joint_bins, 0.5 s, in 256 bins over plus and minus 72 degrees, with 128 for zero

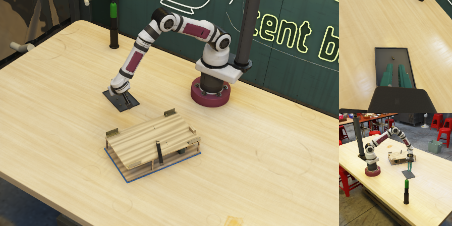R joints 27 54 94 -67 74 107, 256 -306 48, -54 -45 -71, -79 57 24, 11. Camera 1498 624 1301, -66 -36 -66, -52 85 5

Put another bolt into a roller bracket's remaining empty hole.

122 128 141 107 129 89 35
